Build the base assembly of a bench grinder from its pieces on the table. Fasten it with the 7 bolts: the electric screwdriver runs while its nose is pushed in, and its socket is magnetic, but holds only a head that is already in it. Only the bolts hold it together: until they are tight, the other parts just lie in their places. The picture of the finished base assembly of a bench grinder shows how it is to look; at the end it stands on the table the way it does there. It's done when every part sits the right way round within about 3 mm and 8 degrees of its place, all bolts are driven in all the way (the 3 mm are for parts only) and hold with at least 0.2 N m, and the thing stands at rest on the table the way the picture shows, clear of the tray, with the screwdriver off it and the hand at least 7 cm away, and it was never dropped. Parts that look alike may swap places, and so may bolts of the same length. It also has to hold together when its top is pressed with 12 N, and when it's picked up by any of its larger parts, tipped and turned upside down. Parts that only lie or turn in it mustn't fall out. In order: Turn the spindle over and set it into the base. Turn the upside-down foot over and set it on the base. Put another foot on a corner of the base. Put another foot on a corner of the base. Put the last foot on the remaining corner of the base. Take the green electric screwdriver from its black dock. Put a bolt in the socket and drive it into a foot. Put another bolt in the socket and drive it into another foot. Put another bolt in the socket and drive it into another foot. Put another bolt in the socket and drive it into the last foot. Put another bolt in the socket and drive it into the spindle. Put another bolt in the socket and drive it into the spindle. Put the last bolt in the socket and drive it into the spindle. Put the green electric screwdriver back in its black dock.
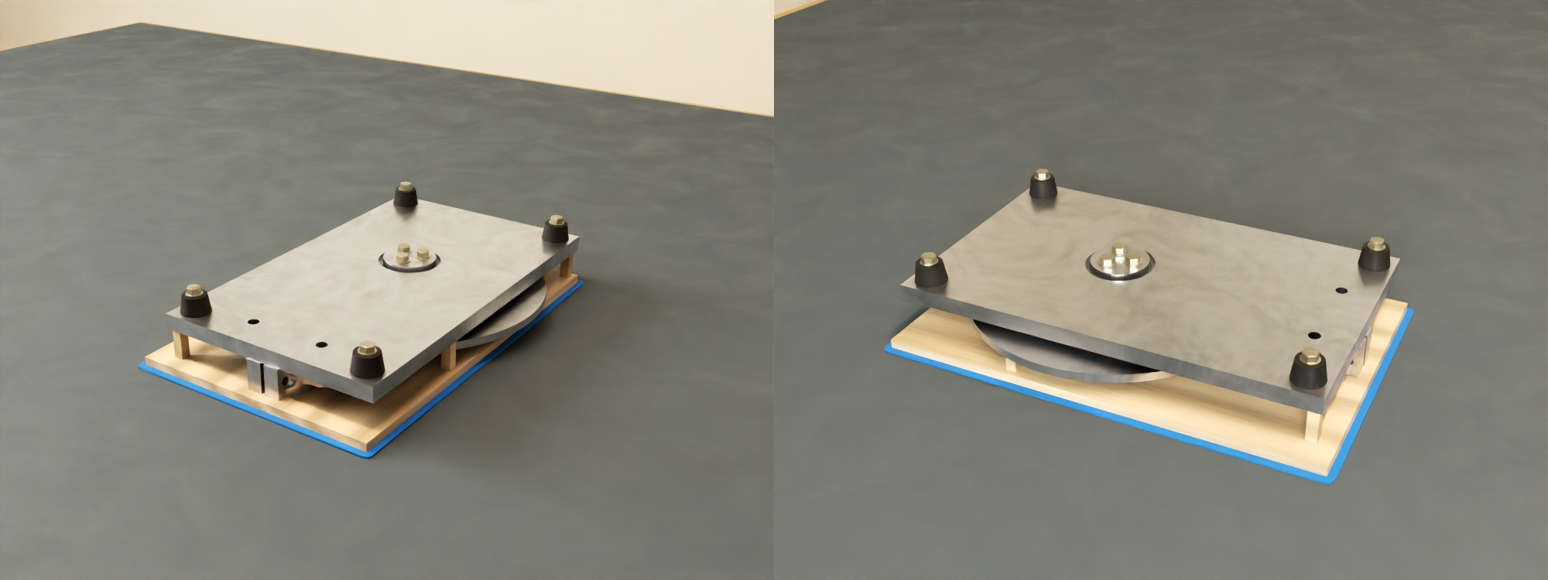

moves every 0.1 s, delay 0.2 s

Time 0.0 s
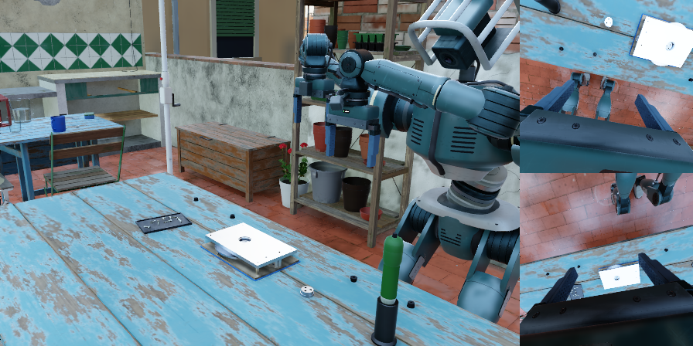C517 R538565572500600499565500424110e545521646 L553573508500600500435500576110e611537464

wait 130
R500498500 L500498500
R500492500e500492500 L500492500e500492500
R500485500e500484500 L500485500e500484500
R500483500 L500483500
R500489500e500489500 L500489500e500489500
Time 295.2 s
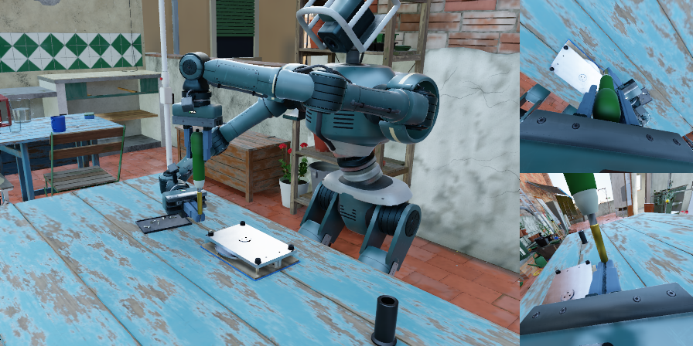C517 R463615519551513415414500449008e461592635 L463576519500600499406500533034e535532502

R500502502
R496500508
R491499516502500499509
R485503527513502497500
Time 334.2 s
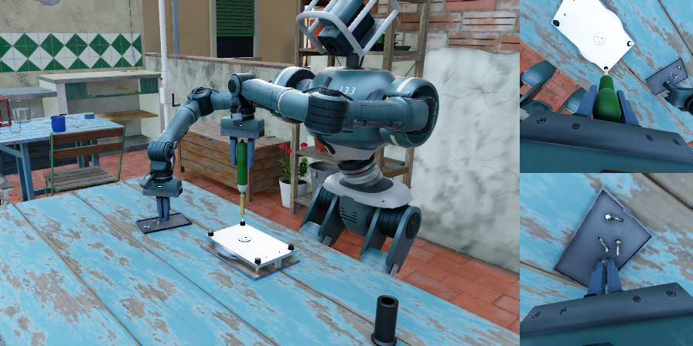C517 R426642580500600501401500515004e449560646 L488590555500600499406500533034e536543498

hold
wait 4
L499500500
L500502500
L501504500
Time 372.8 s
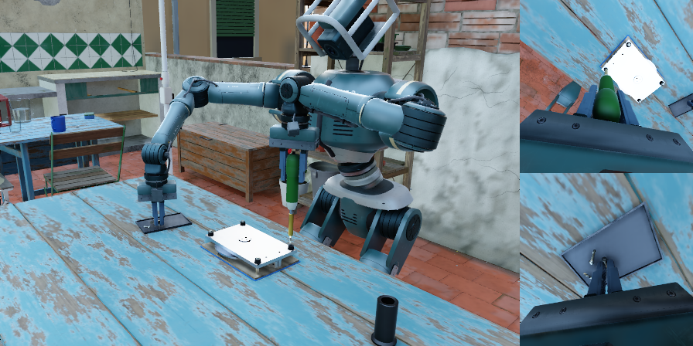C517 R425641569500600500597500523006e447550631 L521588516499600499406500533034e577545468

R499501504 L500503500
R500501502500500500494 L500504500
L500504500
L500505500
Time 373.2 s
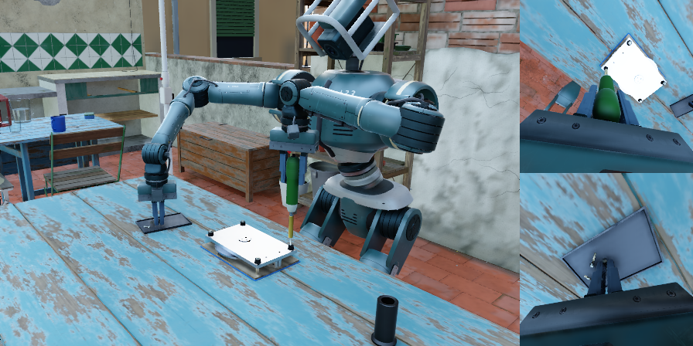C517 R425641571500600500597500523006e447550632 L521590517499600499406500533034e577546468

hold
hold
hold
hold
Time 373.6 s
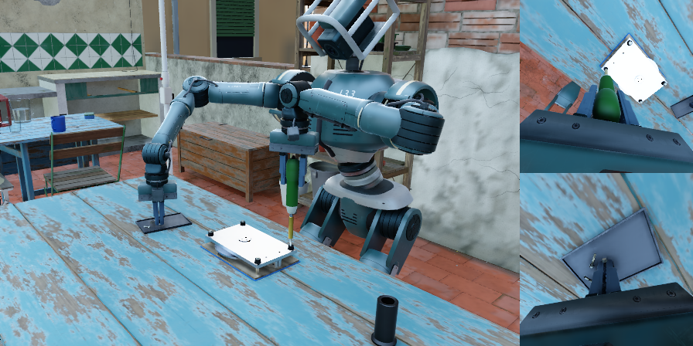C517 R425641571500600500597500523003e447550632 L521591517499600498406500533034e577546468

hold
hold
hold
hold
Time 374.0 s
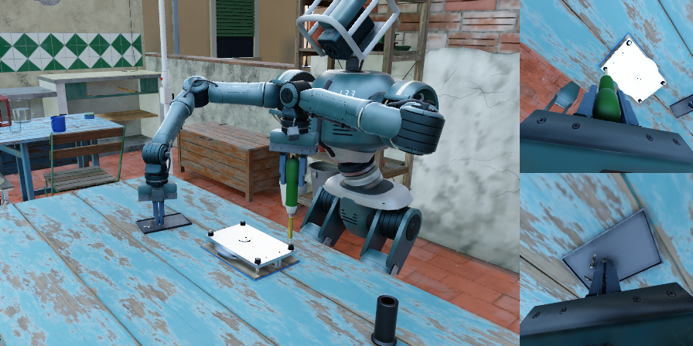C517 R425641571500600500597500523003e447550632 L521591517499600499406499533034e577546468

L501503499
hold
hold
L502503499
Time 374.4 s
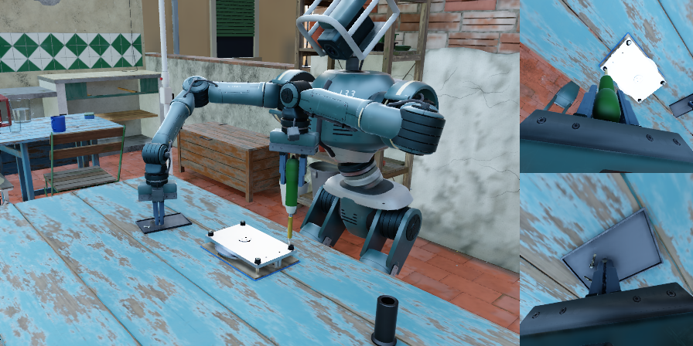C517 R425641571500600500597500523003e447550632 L521591517498600499406499533034e577546468

L504503499
L504504499
hold
hold
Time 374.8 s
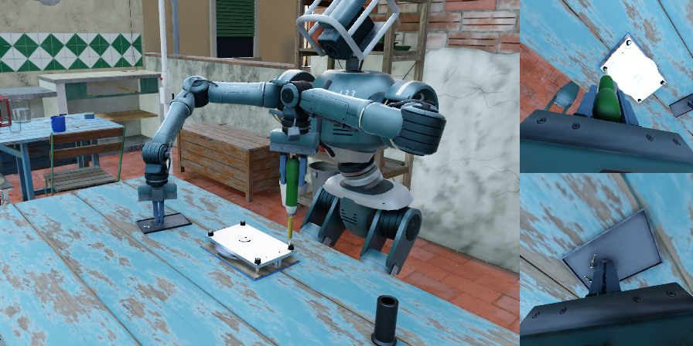C517 R425641571500600500597500523003e447550632 L521591517498600499406498533034e578546468

L502504500
L502505500
L501505498
L502504497
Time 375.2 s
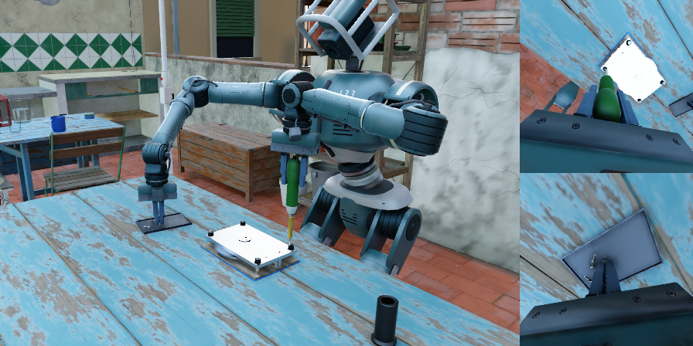C517 R425641571500600500597500523003e447550632 L521591517497600499406497533034e578547468

L503504497
L504504498
L504505500
L502505501
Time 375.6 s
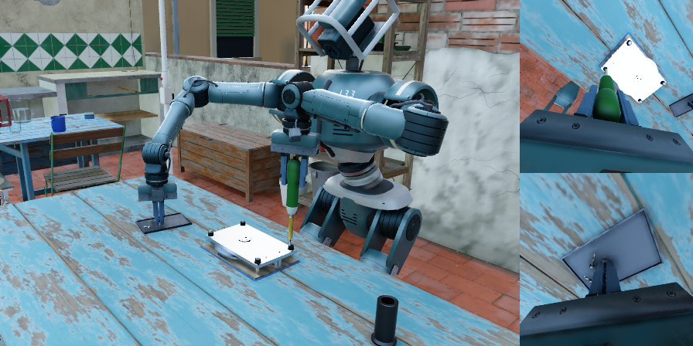C517 R425641571500600500597500523003e447550632 L521591517498600500406498533034e579547468

L499501502
L499500502
L499502500
L499502498
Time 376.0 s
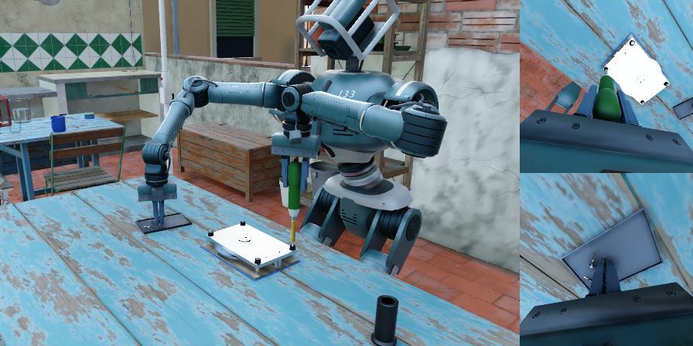C517 R425641571500600500597500523003e447550632 L522593517499600499406500533034e578547468

hold
L500502499500500500500
hold
hold
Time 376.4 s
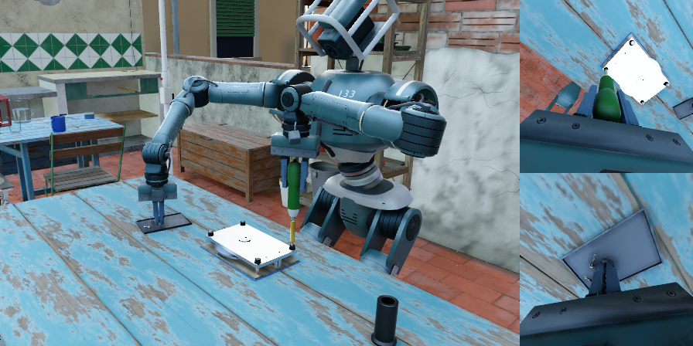C517 R425641571500600500597500523003e447550632 L522593517500600499406500533034e578547468

Le496523500
hold
L499503499
L499501499
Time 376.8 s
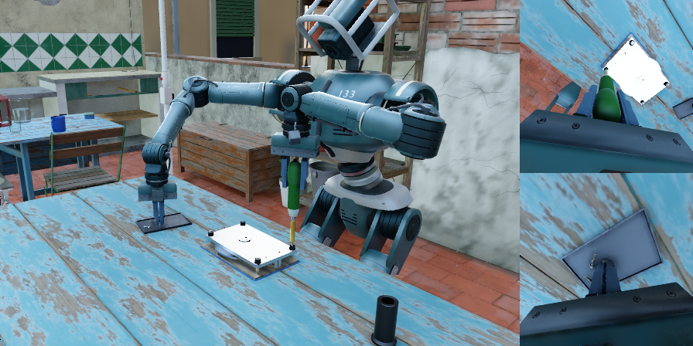C517 R425641571500600500597500523003e447550632 L522593517500600499406500533034e577551468

L500502500
L500503500
L499504501
hold
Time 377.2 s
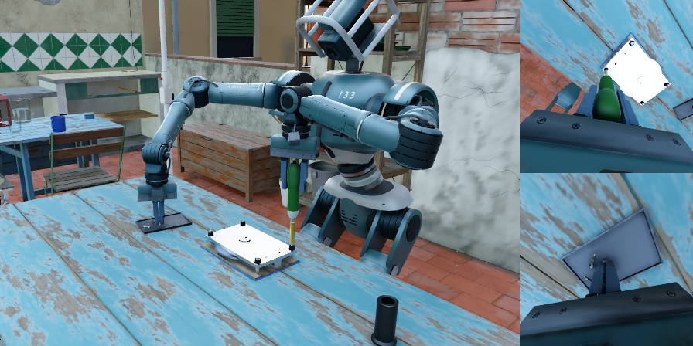C517 R425641571500600500597500523003e447550633 L522594517500600499406500533034e577553468

L499503499
hold
L500504498
L501504499
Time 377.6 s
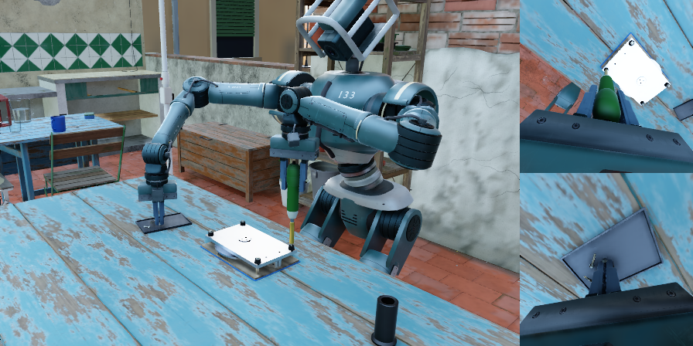C517 R425641571500600500597500523003e447550633 L521594517500600499406500533034e576554468

L501503500
hold
L500504500
hold
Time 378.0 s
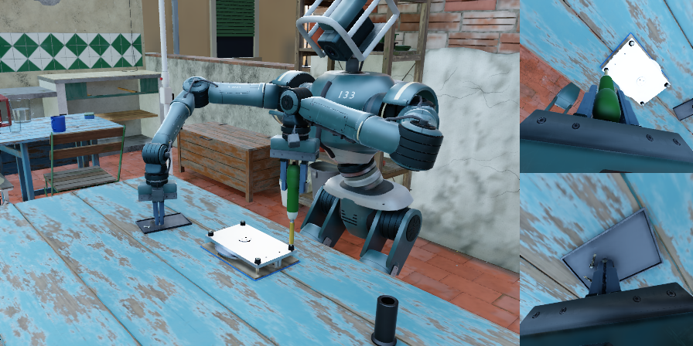C517 R425641571500600500597500523003e447550633 L521595517499600499406500533034e577554468

L500504500
hold
hold
L501504500
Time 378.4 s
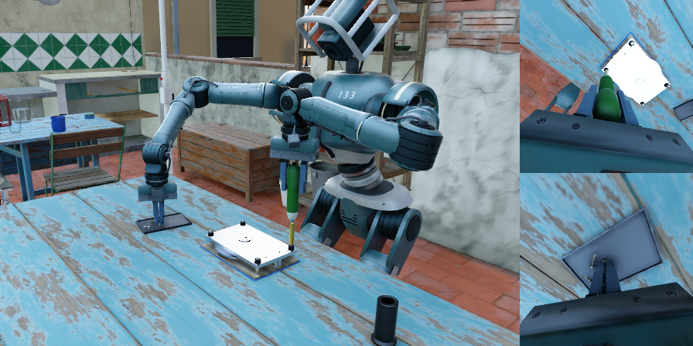C517 R425641571500600500597500523003e447550633 L521595517499600499406500533034e577554468

hold
L500504500
L500504500
hold
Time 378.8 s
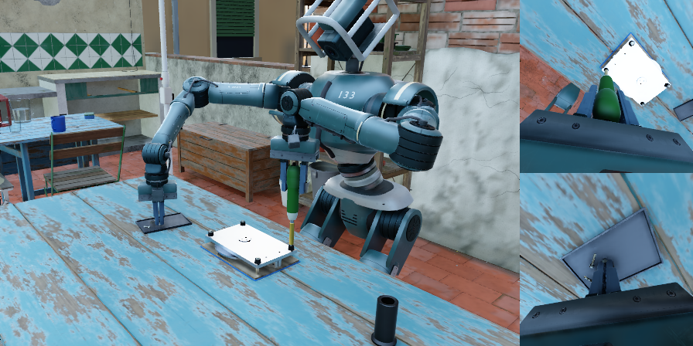C517 R425641571500600500597500523003e447550633 L521595517499600499406500533034e577554468

hold
L501504499
hold
L500504500
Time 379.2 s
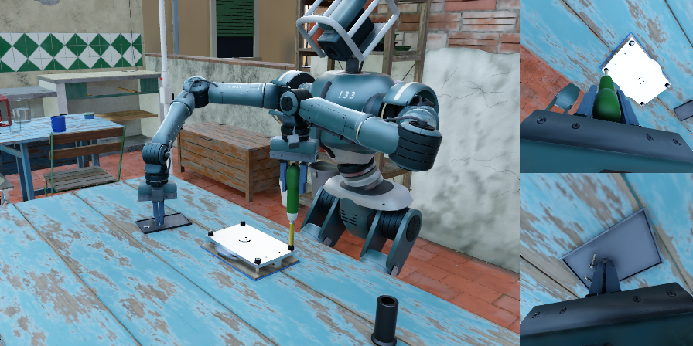C517 R425641571500600500597500523003e447550633 L521595517499600499406500533034e576554468

L500504500
hold
hold
L500504500
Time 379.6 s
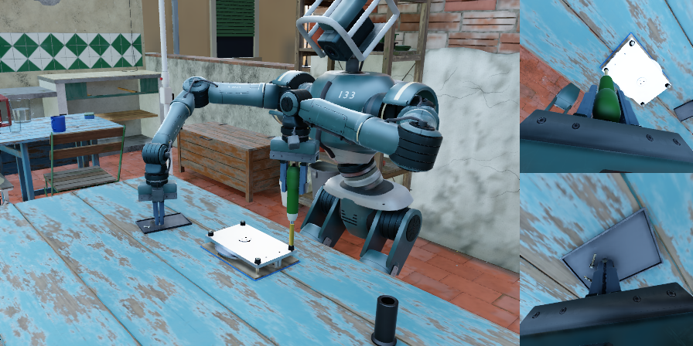C517 R425641571500600500597500523003e447550633 L521596517499600499406500533034e577554468

hold
hold
hold
hold
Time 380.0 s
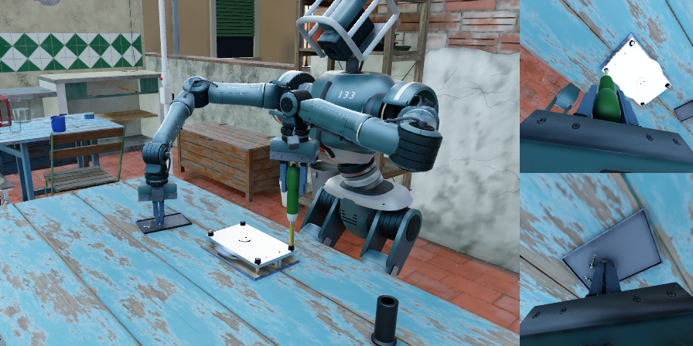C517 R425641571500600500597500523003e447550633 L521596517499600499406500533034e576555468

hold
hold
hold
L501504500
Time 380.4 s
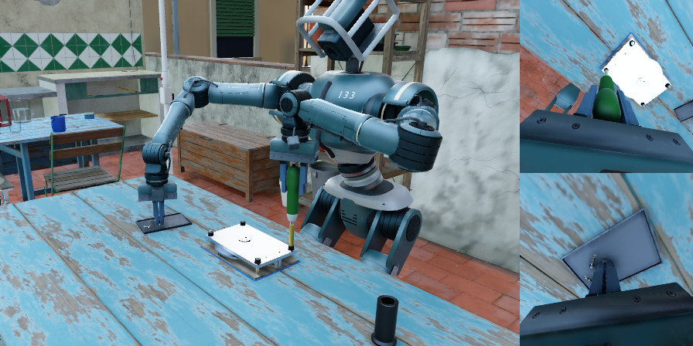C517 R425641571500600500597500523003e447550633 L521596517500600499406500533034e576555468

hold
hold
L500504500
hold
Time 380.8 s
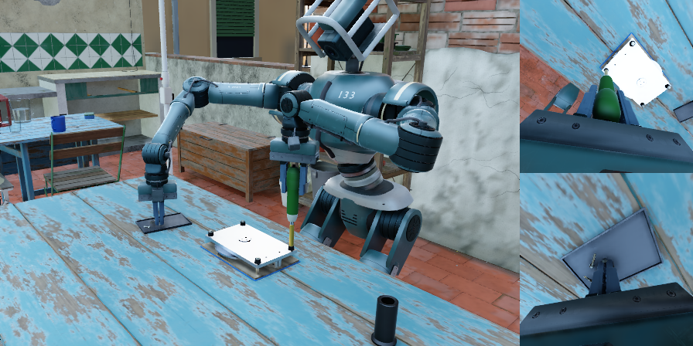C517 R425641571500600500597500523003e447550633 L521596517499600499405500532034e577555468

hold
hold
L501504500
hold
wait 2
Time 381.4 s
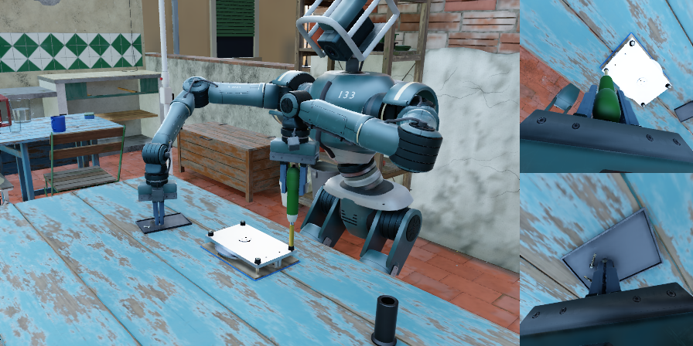C517 R425641571500600500597500523003e447550633 L521597517499600499406500533034e577555468

L500504500
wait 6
Le495535504
hold
hold
hold
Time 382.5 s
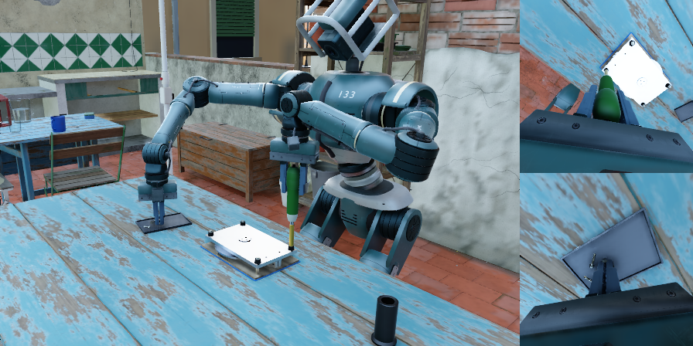C517 R425641571500600500597500523003e447550632 L521597517499600498406500533034e576560469

hold
hold
hold
hold
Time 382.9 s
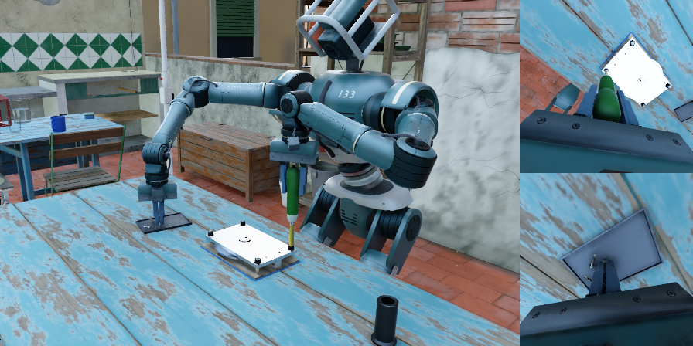C517 R425641571500600500597500523003e447550632 L521597517499600499406500533034e575563469

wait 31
R500497499 L500502500
R500490499 L500495500e501488498
R501483497499496500500 L496487500e499476498
R505479493495487497500 L486479500e492467501
R509480488491477496500e501498512 L474475501e483462505
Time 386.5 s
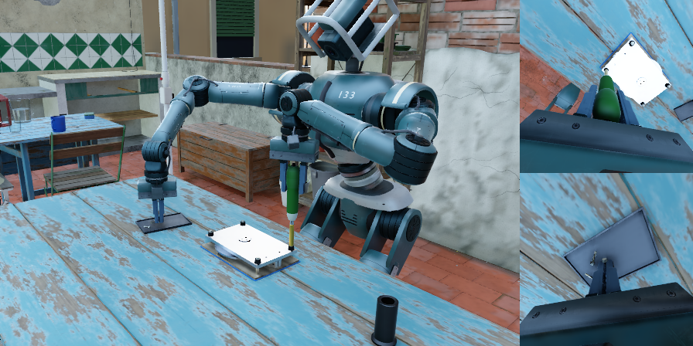C517 R425639570500600499597500523003e447549633 L521595517500600499406500533034e575561469

R511490486487469495500 L463483501e475471510
R513497485485465496500 L456488500
R513495483483464498500e501508510 L454487500e469480517
R514495484482464499500 L454488499
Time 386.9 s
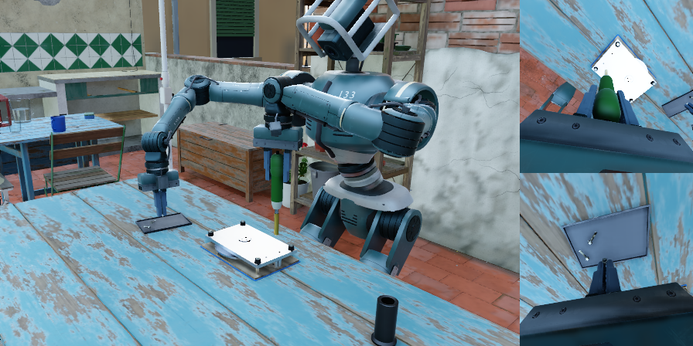C517 R429632565508599486582501557003e448549637 L509588517500600499406500533034e568548471

R514495484481464501500 L453488499e468485522
R514495484480465503500 L451489500
R516494484478466505500 L452489500
R516494484477467506500 L454489499
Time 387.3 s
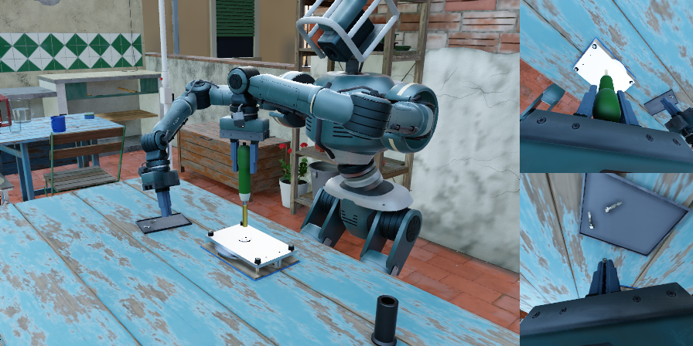C517 R434630558520593468543522588003e448553642 L489583518500600499406501533034e555541480

R514494484476468508500 L456489499
R513494484476469509500 L461491499
R514495486475470511500 L472494500
R514495486473472512500 L483496501
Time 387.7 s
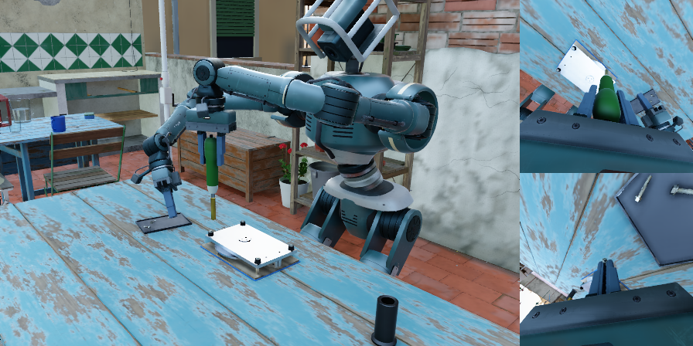C517 R440628551530581450495553584003e449559645 L469578518500600499406500533034e541538494

R513494485472473513500 L493498500
R512493485472475515500
R513493484471476516500
R513493484470478517500
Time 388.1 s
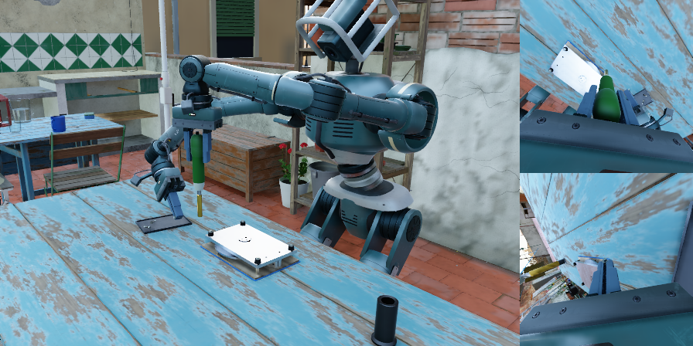C517 R445625545539566436454574548003e450567647 L463577519500600499406500533034e535537503

R513494484470480518500
R513494485469482519500
R514494485468484520500e508523496
R513494486468486521500
